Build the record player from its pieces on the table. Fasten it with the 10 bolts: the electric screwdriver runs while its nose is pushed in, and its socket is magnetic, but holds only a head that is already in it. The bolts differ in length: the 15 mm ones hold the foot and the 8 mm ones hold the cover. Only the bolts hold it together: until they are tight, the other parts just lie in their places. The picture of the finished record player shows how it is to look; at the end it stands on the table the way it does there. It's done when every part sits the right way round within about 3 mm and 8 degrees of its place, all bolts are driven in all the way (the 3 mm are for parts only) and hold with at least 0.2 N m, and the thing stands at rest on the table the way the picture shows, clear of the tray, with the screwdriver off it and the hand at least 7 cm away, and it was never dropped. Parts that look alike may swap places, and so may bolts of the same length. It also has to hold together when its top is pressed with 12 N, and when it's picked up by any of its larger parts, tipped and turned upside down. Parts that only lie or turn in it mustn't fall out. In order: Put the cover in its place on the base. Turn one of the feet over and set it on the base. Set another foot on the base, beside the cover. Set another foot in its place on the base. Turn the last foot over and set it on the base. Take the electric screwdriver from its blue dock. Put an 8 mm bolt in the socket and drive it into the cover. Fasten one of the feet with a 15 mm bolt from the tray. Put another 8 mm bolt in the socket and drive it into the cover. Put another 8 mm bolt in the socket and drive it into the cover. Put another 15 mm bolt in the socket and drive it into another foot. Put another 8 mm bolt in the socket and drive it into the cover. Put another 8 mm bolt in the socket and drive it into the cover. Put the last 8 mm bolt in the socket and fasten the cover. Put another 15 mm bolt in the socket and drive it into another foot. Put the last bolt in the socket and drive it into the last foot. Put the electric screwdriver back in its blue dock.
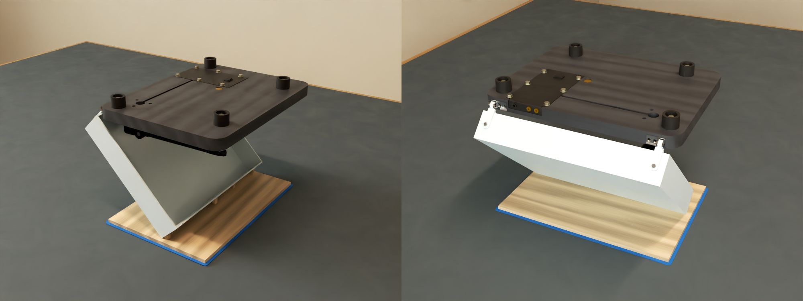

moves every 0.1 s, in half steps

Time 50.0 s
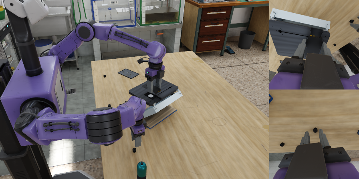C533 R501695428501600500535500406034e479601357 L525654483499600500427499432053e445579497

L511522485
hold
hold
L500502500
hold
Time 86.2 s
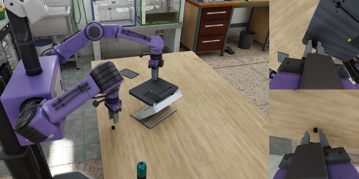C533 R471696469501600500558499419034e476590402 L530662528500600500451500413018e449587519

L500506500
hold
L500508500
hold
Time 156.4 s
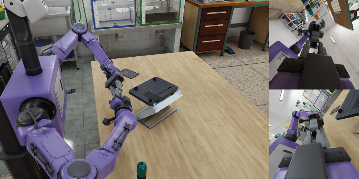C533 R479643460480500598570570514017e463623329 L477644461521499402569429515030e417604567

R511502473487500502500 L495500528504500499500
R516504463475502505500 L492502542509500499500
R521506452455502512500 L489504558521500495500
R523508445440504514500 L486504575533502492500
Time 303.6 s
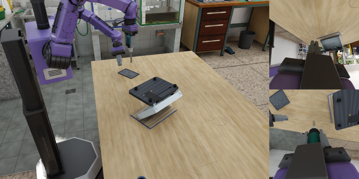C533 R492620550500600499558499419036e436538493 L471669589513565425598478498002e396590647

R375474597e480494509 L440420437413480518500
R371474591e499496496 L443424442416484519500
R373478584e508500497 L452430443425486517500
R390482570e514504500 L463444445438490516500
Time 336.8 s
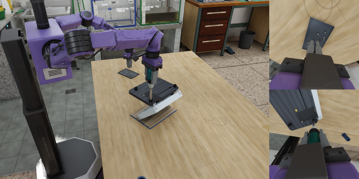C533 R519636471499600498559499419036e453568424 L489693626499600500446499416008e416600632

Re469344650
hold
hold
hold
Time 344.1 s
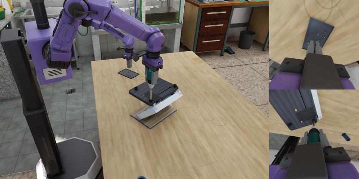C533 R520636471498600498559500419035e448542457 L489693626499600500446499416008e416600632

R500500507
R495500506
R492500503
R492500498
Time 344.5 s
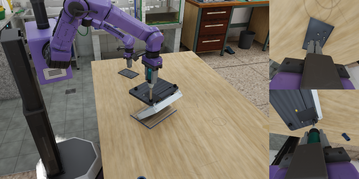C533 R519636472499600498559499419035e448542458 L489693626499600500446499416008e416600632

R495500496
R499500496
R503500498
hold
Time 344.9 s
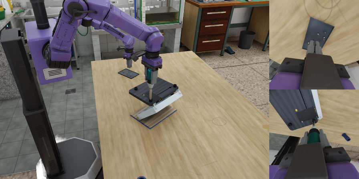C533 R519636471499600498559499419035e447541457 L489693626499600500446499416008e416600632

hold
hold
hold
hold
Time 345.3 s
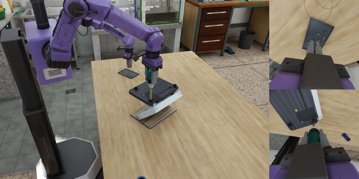C533 R519636471499600498559500419035e448542458 L489693626499600500446499416008e416600632

Re500490553
hold
hold
hold
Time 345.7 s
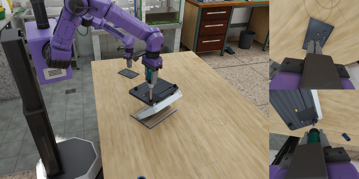C533 R519636471499600498558500419035e447540463 L489693626499600500446499416008e416600632

hold
hold
hold
hold
hold
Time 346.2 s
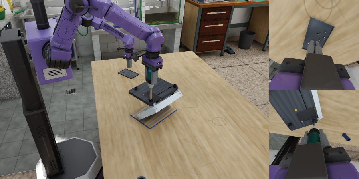C533 R519636471499600499559500419035e447540464 L489693626499600500446499416008e416600632

hold
hold
R498500501
hold
R496500501
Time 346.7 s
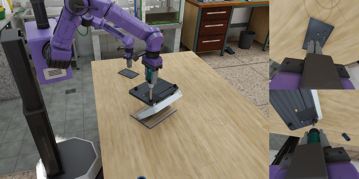C533 R519636471499600498559499419035e447540464 L489693626499600500446499416008e416600632

R496500498
R498500497
R499500496
R502500496
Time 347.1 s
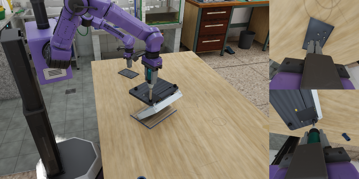C533 R519636471498600498559500419035e447540464 L489693626499600500446499416008e416600632

R504500499
R504500502
R501500504
R499500506
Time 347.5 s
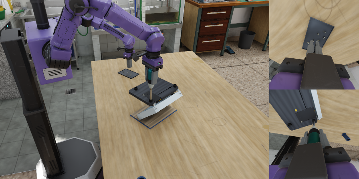C533 R520636471498600498559500419035e448540464 L489693626499600500446499416008e416600632

R495500503
R494500502
R496500498
R498500494
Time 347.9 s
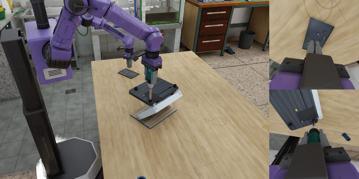C533 R519636471499600498559499419035e447540464 L489693626499600500446499416008e416600632

R501500494
R504500495
R506500498
R505500504
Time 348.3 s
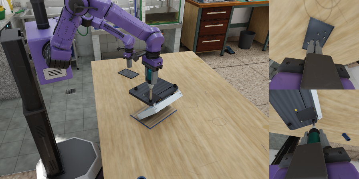C533 R519636471498600498559500419035e447540464 L489693626499600500446499416008e416600632

R502500506
R498500508
R495500506
R491500501
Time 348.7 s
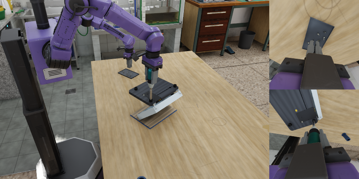C533 R519636471499600498558499419035e447540465 L489693626499600500446499416008e416600632

R492500496
R497500492
R502500492
R508500494
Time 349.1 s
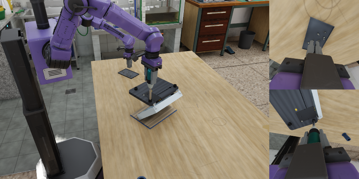C533 R519636471498600499559500419035e447540464 L489693626499600500446499416008e416600632

R506500498
R502498503
hold
hold
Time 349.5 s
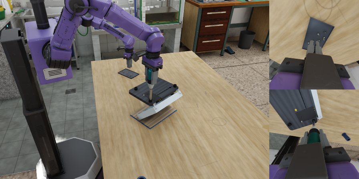C533 R519636471498600498559500419035e448540464 L489693626499600500446499416008e416600632

hold
hold
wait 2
Re501498519
hold
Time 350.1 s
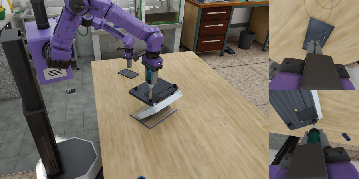C533 R519636471498600498559500419035e447540464 L489693626499600500446499416008e416600632

hold
hold
hold
hold
hold
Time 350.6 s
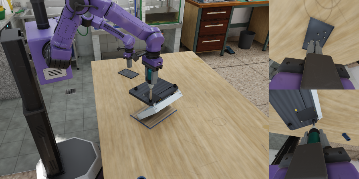C533 R519636471498600498559500419035e447540467 L489693626499600500446499416008e416600632

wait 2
R498500501
R498504501
R497506499
R497508499
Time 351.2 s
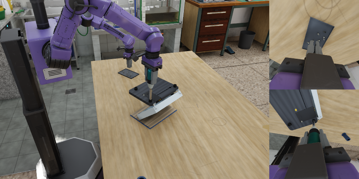C533 R519636471498600498559499419035e447540467 L489693626499600500446499416008e416600632

hold
R500508500
hold
R500508500
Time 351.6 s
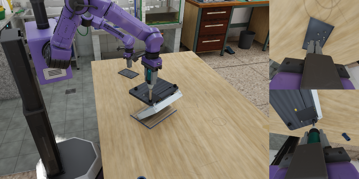C533 R519636471499600498559499419035e447540467 L489693626499600500446499416008e416600632

hold
hold
R500508500
hold
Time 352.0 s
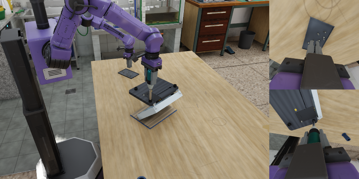C533 R519637471499600498559499419035e447540467 L489693626499600500446499416008e416600632

hold
R500508500
hold
hold
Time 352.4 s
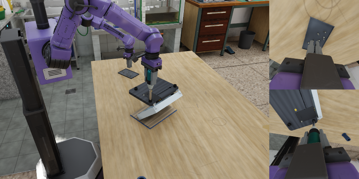C533 R519637471499600498559499419035e447540467 L489693626499600500446499416008e416600632

R500508500
hold
R500508500
hold
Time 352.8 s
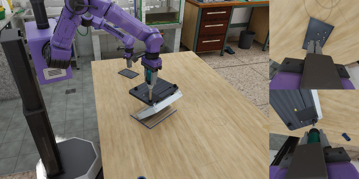C533 R519637471499600498559499419035e447540467 L489693626499600500446499416008e416600632

R500510500
hold
hold
hold
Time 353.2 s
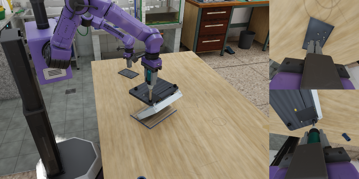C533 R519637471499600498559499419035e448540467 L489693626499600500446499416008e416600632

hold
hold
R500508500
hold
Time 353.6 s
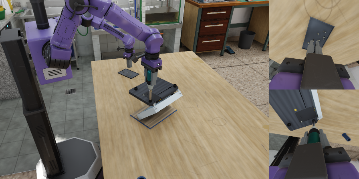C533 R519637471499600498559499419035e448540467 L489693626499600500446499416008e416600632

R500510500
hold
hold
hold
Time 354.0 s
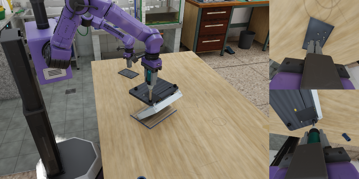C533 R519638471499600498559499419035e448540467 L489693626499600500446499416008e416600632

hold
hold
hold
R500510500
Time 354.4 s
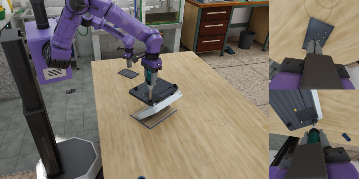C533 R519638471499600498559499419035e448540467 L489693626499600500446499416008e416600632

hold
hold
hold
hold
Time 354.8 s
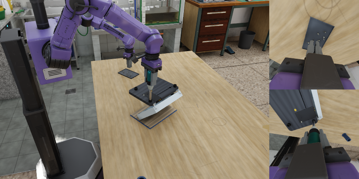C533 R519638471499600498559499419035e448540467 L489693626499600500446499416008e416600632

hold
hold
R500510500
hold
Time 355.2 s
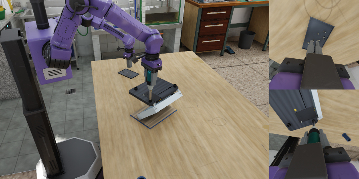C533 R519638471499600498559499419035e448540467 L489693626499600500446499416008e416600632

hold
hold
hold
hold
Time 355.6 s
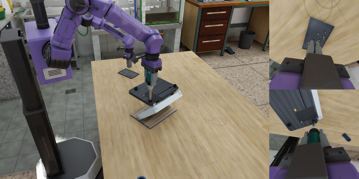C533 R519638471499600498559499419035e448540467 L489693626499600500446499416008e416600632

hold
R500510500
hold
hold
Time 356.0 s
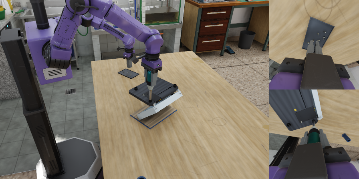C533 R519638471499600498559499419035e448540466 L489693626499600500446499416008e416600632

hold
hold
hold
hold
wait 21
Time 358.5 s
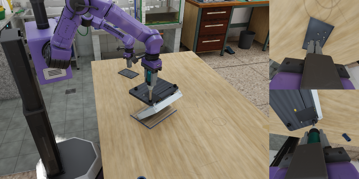C533 R519638471499600498559499419035e448540467 L489693626499600500446499416008e416600632

hold
hold
hold
hold
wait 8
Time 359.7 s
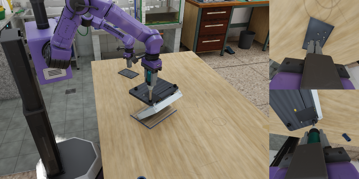C533 R519638471499600498559499419035e448540467 L489693626499600500446499416008e416600632

hold
hold
hold
hold
hold
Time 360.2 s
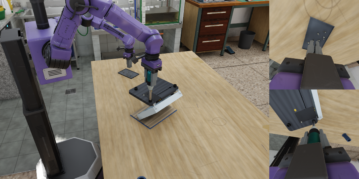C533 R519638471499600498559499419035e448540467 L489693626499600500446499416008e416600632

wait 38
R500508500
R500504500 L500506500
R500496500 L500512500500498500500
R500484500 L500522500500494500500
R501470502 L500532500500492500500
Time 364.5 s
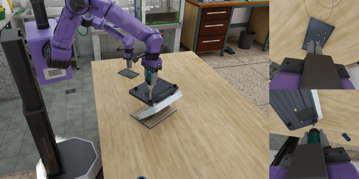C533 R519637471499600498559499419035e448540467 L489695626499600500447499415008e416601631

R501458502 L500540500500490500500
R500444500 L498546501500490500500
R497450499 L499542503
R497462499 L500536500
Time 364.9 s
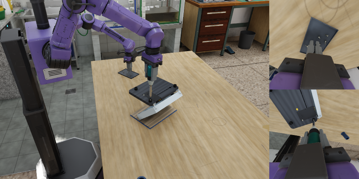C533 R519630471498600498559500419035e445539466 L489701626499600499451499413008e417605630

R500478500 L503526501
L501518502500498500500
hold
hold
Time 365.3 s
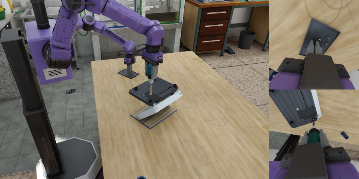C533 R519629471498600498559500419035e444538466 L489704627499600500452499412008e418607629

hold
hold
hold
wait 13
L499502498500502500500
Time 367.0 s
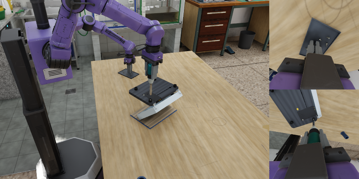C533 R519629471498600498559500419035e444538466 L489704627499600499452499412008e418607629

L499506498500508500500
L499510498500510500500
L500510500
L498510501
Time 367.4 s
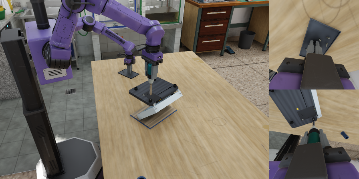C533 R519629471498600498559500419035e444538466 L489705626499600500448499414008e418608628

L498508501
L498506501
L500506500
L500506500
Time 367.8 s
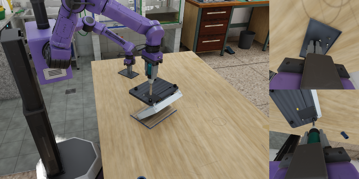C533 R519629471498600498559500419035e444538466 L489706626499600500448499415007e418609628

L500500500
hold
hold
hold
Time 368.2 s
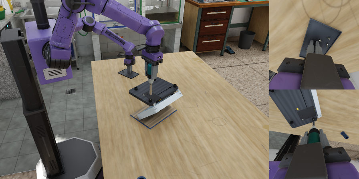C533 R519629471498600498559500419035e444538466 L489706626499600500448499415008e418609628

hold
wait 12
L499500498500500500493
hold
hold
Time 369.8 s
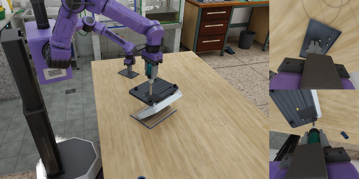C533 R519629471498600498559500419035e444538466 L489706626499600500448499415002e418609628

hold
hold
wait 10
R498496511 L498494501
R497496524 L498488501
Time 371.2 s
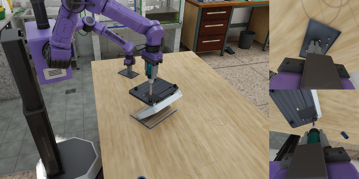C533 R519629471498600498559500419035e444538466 L489706626499600500448499415002e418609628

R494492552 L497476499499498498500
R493488582 L495464496499492498500
R487484613 L491452487494482499500
R484484637 L485442479493468500500
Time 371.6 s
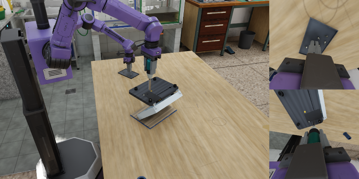C533 R518627483498600498558499419035e444538471 L488701625500600499452499412002e417605630

R479482650 L477442467486450500500
R473482656 L471444457479436502500
R467482653 L465448449473426504500e466454533
R460482648 L463448443467422505500
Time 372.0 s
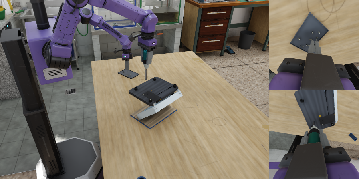C533 R515625506498600498558499419035e442538482 L484693619501599489483489402002e414596633

R453480644 L461448439462422509500
R445480639 L463448438459422511500
R433482633 L464448440457424515500
R424482627 L465448442454426517500
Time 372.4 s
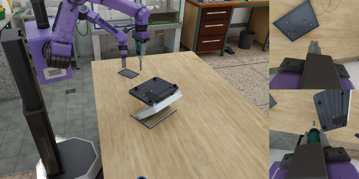C533 R507622527498600498558499419035e438538492 L478685610505595470523470407002e407590639

R412482623e459500535 L463448443451428521500
R402480620e461498521 L462448444449432525500
R393480616e473496504 L462448441449434528500
R385480612e486494493 L462448441445436530500
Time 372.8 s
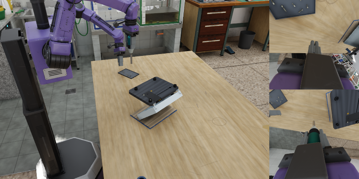C533 R492620546499600498558499419035e432537497 L472677601508586449558454432002e400588644

R379480607e499494484 L465448442445440533500
R371478602e513496479 L466446443443442537500
R374480596e522500483 L467444445442446539500
R379482589e519504496 L468444447440450543500
